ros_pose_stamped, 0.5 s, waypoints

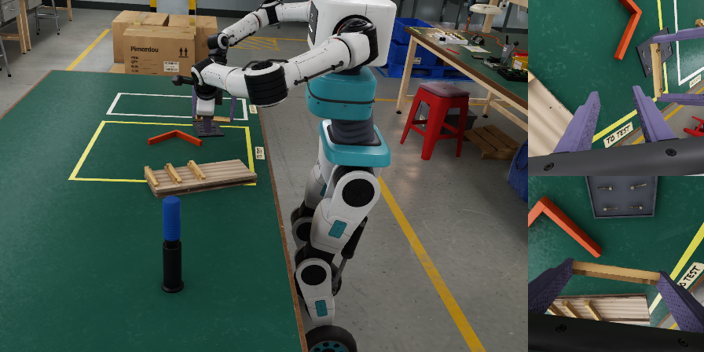R 440 -125 95, 1 47 -88, -100 -6 -5, 119. L 440 31 136, 0 -61 -79, 0 -79 61, 48. Base. Camera 314 1519 724, -4 -89 -46, -100 0 7
right_pose: {position: {x: 0.4401, y: -0.1250, z: 0.0955}, orientation: {x: -0.711, y: 0.659, z: 0.163, w: 0.183}}
right_gripper: {position: 0.1191}
left_pose: {position: {x: 0.4404, y: 0.0309, z: 0.1361}, orientation: {x: 0.947, y: -0.001, z: 0.002, w: 0.322}}
left_gripper: {position: 0.0477}
base: {forward: 0.0000, left: 0.0000, turn_left: 0.000}

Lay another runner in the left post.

right_pose: {position: {x: 0.4398, y: -0.0183, z: 0.1031}, orientation: {x: -0.673, y: 0.669, z: 0.222, w: 0.222}}
right_gripper: {position: 0.1090}
left_pose: {position: {x: 0.4403, y: 0.0312, z: 0.1359}, orientation: {x: 0.947, y: -0.001, z: 0.002, w: 0.322}}
base: {forward: -0.0001, left: 0.0000, turn_left: 0.000}
